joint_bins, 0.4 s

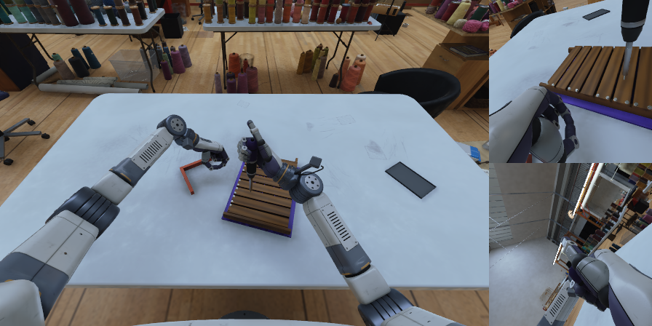R joints 12 14 -25 101 117 -34 2, 500 32 267, -18 95 25, 97 14 18, 0, tips 67 95 78, 21 36 76, 5 34 73, -12 33 70, -29 45 71. L joints 50 22 -46 59 84 -73 -38, 606 96 55, -31 -17 -94, -49 87 0, 0, tips 18 -41 106, 20 -52 107, 7 -45 62, -10 -43 56, -22 -42 51. Torso joints 700. Base. Head 0 49. Camera 128 0 648, 65 0 -76, 0 -100 0

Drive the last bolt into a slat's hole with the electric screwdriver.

119 123 114 141 114 143 130 0 128 128 128 128 128 128 128 128 128 128 128 128 128 128 128 128 128 128 128 128 128 128 0 128 128 128 128 128 128 128 128 128 128 128 128 128 128 128 128 128 128 128 128 128
